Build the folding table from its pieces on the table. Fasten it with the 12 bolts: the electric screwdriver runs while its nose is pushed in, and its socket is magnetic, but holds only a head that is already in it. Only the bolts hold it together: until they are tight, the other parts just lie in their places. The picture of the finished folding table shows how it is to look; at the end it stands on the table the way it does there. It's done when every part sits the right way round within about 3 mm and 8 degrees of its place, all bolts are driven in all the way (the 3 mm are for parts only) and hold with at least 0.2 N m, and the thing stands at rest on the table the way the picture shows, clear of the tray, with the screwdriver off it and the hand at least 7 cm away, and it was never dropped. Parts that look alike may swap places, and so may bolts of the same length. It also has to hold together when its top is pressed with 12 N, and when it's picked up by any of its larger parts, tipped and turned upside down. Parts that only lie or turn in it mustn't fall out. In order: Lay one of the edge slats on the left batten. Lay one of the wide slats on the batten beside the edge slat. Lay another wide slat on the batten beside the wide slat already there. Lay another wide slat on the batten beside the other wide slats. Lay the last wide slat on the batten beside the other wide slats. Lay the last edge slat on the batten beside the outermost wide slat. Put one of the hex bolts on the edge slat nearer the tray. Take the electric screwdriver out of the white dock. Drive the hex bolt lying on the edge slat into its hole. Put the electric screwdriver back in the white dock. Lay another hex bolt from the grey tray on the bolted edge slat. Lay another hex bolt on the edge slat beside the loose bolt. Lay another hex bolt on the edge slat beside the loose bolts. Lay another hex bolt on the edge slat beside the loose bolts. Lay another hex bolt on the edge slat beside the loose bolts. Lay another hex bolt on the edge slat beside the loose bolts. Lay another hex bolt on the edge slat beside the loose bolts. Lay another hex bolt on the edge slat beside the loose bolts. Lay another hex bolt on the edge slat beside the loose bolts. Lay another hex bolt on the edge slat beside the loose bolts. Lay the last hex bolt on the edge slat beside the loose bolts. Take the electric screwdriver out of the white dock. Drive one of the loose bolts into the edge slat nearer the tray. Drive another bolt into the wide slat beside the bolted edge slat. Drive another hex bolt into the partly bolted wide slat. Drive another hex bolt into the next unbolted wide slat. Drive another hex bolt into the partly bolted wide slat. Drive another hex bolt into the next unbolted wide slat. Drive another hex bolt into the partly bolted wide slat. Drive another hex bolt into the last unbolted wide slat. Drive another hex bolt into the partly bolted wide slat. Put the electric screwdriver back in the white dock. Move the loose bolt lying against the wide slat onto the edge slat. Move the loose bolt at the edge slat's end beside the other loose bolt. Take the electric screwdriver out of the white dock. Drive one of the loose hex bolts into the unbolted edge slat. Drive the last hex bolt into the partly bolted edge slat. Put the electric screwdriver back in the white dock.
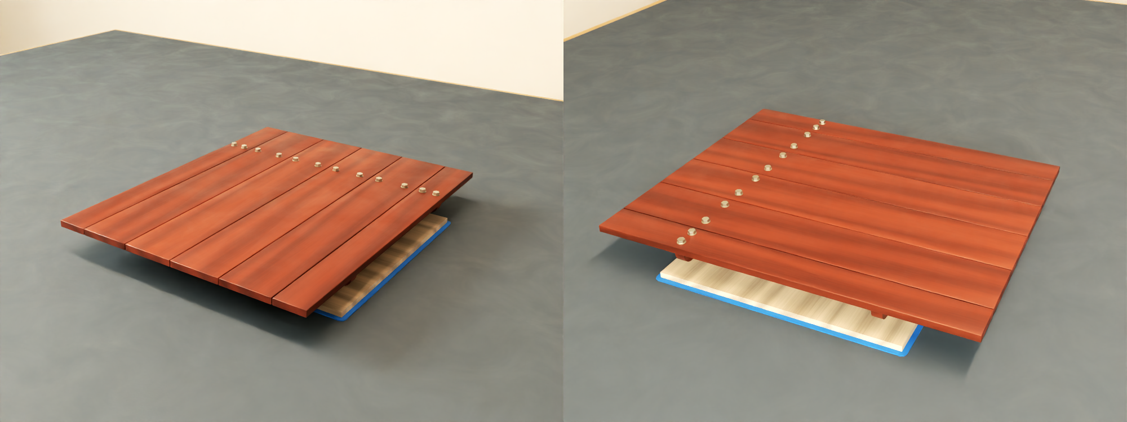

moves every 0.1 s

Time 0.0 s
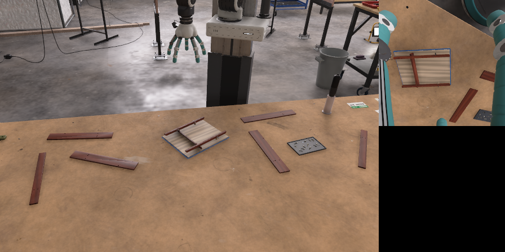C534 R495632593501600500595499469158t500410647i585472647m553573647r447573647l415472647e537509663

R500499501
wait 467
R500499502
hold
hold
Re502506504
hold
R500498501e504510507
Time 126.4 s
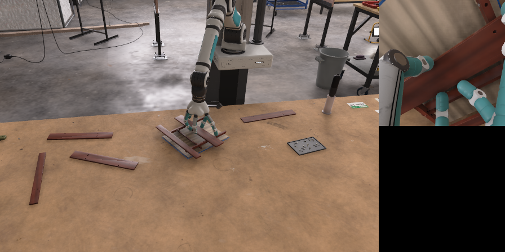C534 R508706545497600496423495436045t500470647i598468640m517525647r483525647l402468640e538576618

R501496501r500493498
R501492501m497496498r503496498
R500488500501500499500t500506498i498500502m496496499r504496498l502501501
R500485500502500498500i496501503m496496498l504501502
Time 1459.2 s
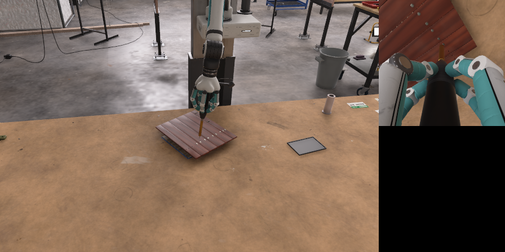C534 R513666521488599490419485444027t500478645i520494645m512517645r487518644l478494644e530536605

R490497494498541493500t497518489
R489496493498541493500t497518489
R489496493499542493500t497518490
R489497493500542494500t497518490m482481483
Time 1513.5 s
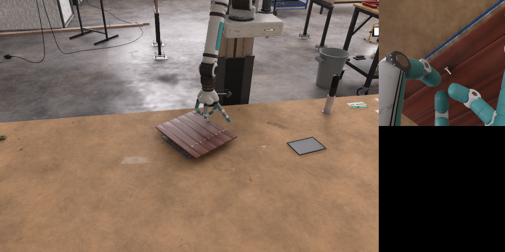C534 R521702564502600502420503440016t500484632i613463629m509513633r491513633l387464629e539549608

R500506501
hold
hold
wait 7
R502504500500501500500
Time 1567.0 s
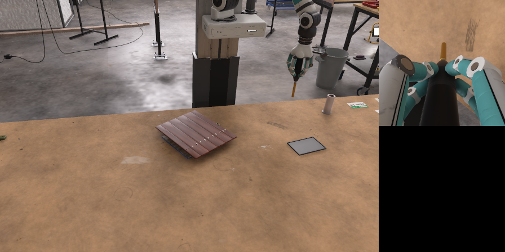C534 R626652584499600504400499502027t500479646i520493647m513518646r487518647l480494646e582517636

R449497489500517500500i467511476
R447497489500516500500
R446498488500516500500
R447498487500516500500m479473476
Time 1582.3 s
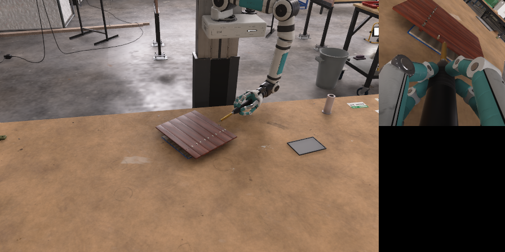C534 R563701581424525440447530579027t500479646i520494646m512518646r487518646l479494646e611584618

R477474477510500488500t499521487r520470473
R473470473511500486500t499521487
R471468472511500486500t499521487
R471467471511501485500t499521487
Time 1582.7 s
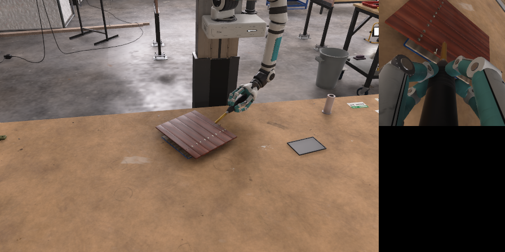C534 R553691570431548445452527584027t500479646i520494646m512518646r487518646l479494646e593559608

R472466470510502484500t499521487
R471467470507504482500t499521487
R470469470504508479500t499521487
R470471470499516476500t499521487
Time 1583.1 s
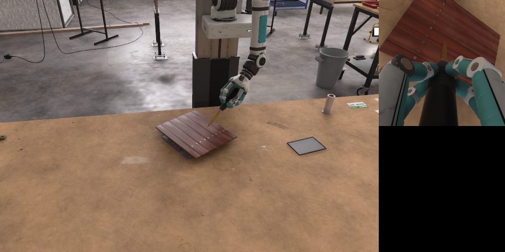C534 R541678557444570456465528589027t500479646i520494646m512518646r487518646l479494646e568536609

R472474471495523474500t499521487
R477481476491529475500t499521487i470510479
R482487482488533477500t499521487
R486492487486535480500t499521487
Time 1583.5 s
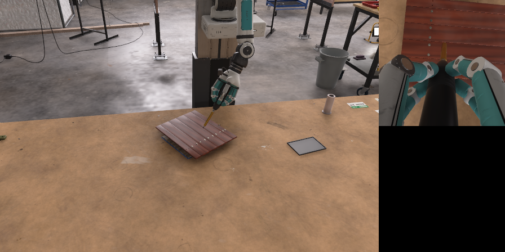C534 R532671547457584466516543589027t500479646i520494646m512518646r488518646l479494646e554527613

R488494489486535482500t499521487l532513475
R490495491486536483500t499521487
R490495491486536483500t499521487
R490496492487537484500t499521487
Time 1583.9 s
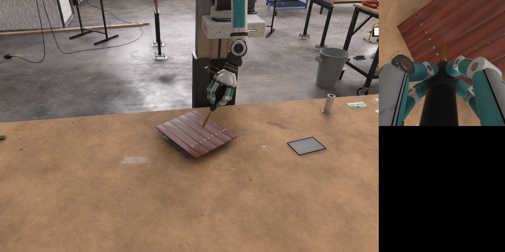C534 R528669542463588470568548556027t500479646i520494646m512518646r488518646l479494646e549526613

R490497492488537484500t499521487
R491497491488537484500
R491497492489537485500
R490496492490538485500
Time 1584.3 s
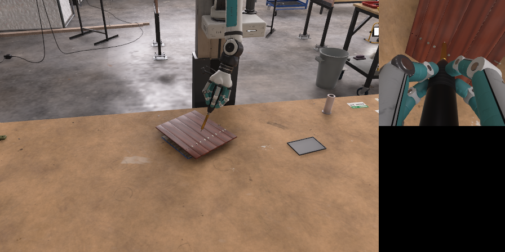C534 R524669538468591474594533502027t500479646i520494646m512518646r488518646l479494646e545527612

R490496492490538486500r520469473
R490496491490538486500m479473476
R490497491491539487500i470511479
R490496491492539487500t499521487
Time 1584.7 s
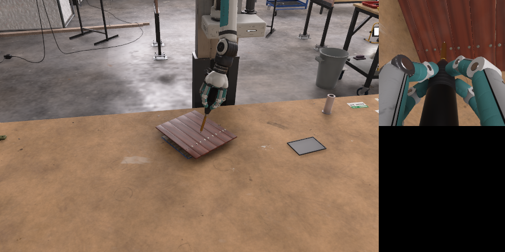C534 R520668534474594478583511446027t500479646i520494646m512518646r488518646l479494646e541529611

R490496491492539487500t499521487
R490496491492540488500t499521487
R490497491493540489500t499521487
R490497491494540489500t499521487
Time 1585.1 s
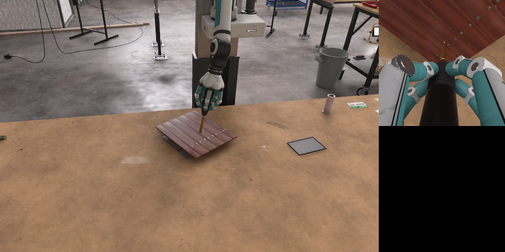C534 R516667530479596482539491408027t500479646i520494646m512518646r487518646l479494646e538531609

R490496491494540489500t499521487
R490496492495540489500t499521487i470510479
R490496492495540490500t499521487
R490497492496541491500t499521487
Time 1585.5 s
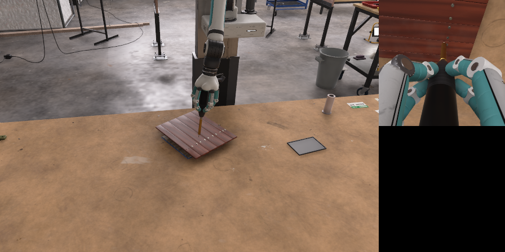C534 R512667526484598486478482404027t500479646i520494646m512518646r487518646l479494646e534535607

R490497492497541491500t499521487
R491496491497541492500t499521487
R491497491498541492500t499521487
R490496491498542493500t499521487
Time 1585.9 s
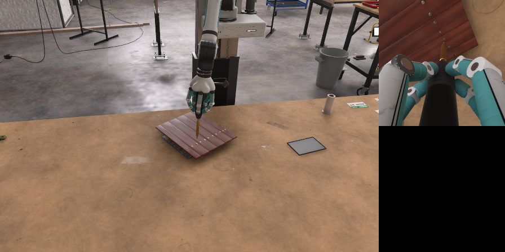C534 R508666522490599491425486435027t500479646i520494646m512518646r487518646l479494646e531539605

R490496491499542493500t499521488
R491496491499542494500t499521488
R490496492500542494500t499521488
R490496491500542495500t499521487
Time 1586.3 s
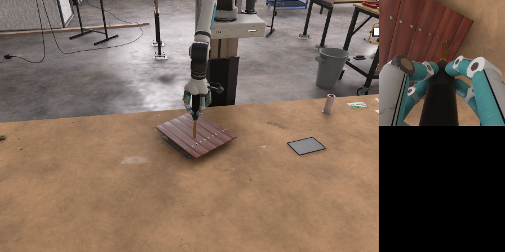C534 R504665517495600495400494492027t500479646i520494646m512518646r487518646l479494646e527545602

R491496491501542495500t499521487
R491496492502541495500t499521488m480473477
R491496492502542496500t499521488
R491496492503542497500t499521487
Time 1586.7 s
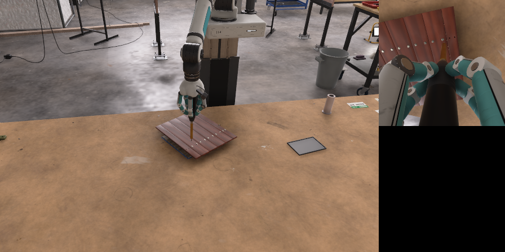C534 R500664513500600500414501551027t500479646i520494646m512518646r488518646l479494646e524552600

R492497492503542497500i470510480
R491500492504540498500t499521488
R492504493504536498500t499521488
R496511497502523499500
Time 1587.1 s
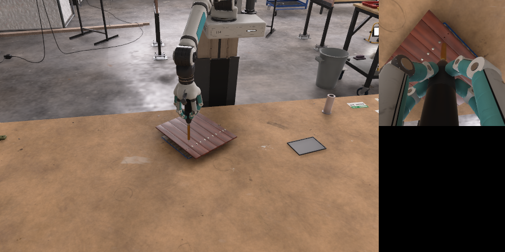C534 R497665510506600504456499590027t500479646i520493646m512517646r488518646l479494646e521562597

R499515501
R501510502500501500500t499521487r520469472
Rt499521487
hold
